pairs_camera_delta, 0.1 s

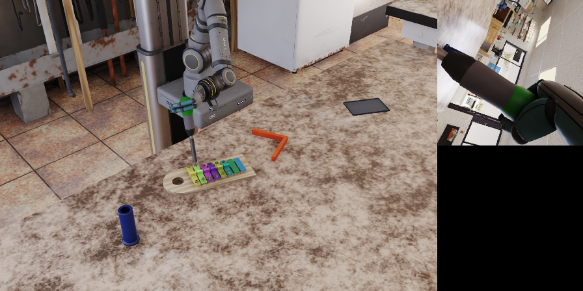R -138 -110 1450, -94 34 -6, 16 26 -95, 0, tips 12 37 101, 18 41 103, 4 36 101. Base. Camera 967, -3 -82 -58

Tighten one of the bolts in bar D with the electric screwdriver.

position x=+1 y=+1 z=+0 rotation rx=+0.1 ry=+0.2 rz=-0.3 thumb thumb_x=+5 thumb_y=+19 thumb_z=-9 index index_x=-2 index_y=-21 index_z=-12 middle middle_x=+0 middle_y=-1 middle_z=-1 | base forward=+0 left=+0 turn_left=+0.0
